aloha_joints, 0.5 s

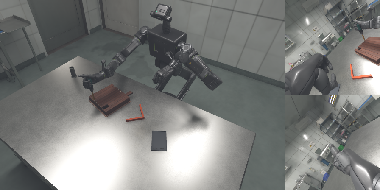R joints 69 9 -47 65 -24 -37 155, 803 -47 241, 76 65 3, 65 -76 -1, 0, tips 65 95 80, 22 43 70, 5 42 70, -12 39 69, -29 46 72. L joints 63 68 -20 124 69 -81 31, 489 301 275, 30 -7 -95, -93 20 -31, 5, tips 17 -32 106, 18 -62 108, 6 -43 74, -10 -40 66, -21 -39 60. Torso joints 190. Base. Camera 1242 891 1059, -53 -51 -68, -70 72 1
[1.105, 1.179, -0.344, 2.163, 1.197, -1.419, 0.541, 0.05, 0.017, -0.032, 0.106, 0.018, -0.062, 0.108, 0.006, -0.043, 0.074, -0.010, -0.040, 0.066, -0.021, -0.039, 0.060, 1.199, 0.161, -0.813, 1.139, -0.415, -0.646, 2.710, 0.00, 0.065, 0.095, 0.080, 0.022, 0.043, 0.070, 0.005, 0.042, 0.070, -0.012, 0.039, 0.069, -0.029, 0.046, 0.072, 0.190, 0.000, 0.000, 0.000]

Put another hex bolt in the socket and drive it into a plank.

[1.104, 1.179, -0.344, 2.163, 1.196, -1.418, 0.541, 0.06, 0.017, -0.033, 0.107, 0.018, -0.062, 0.108, 0.006, -0.043, 0.074, -0.010, -0.040, 0.065, -0.021, -0.039, 0.059, 1.196, 0.161, -0.811, 1.137, -0.411, -0.646, 2.708, 0.00, 0.064, 0.095, 0.080, 0.022, 0.044, 0.066, 0.005, 0.043, 0.067, -0.012, 0.040, 0.066, -0.029, 0.046, 0.071, 0.190, 0.000, 0.000, 0.000]
